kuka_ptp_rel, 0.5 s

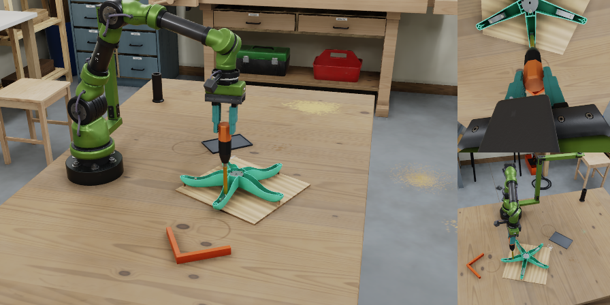R joints 9 20 0 84 -32 90 -125, 435 -85 230, 0 -9 -100, 100 2 -1, 31. Camera 788 -1380 809, -23 87 -44, 97 25 -1

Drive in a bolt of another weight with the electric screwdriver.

PTP_REL {A1 -1.51, A2 -1.03, A3 0.14, A4 1.60, A5 -1.33, A6 -1.27, A7 2.74}
GRIP(21.2)
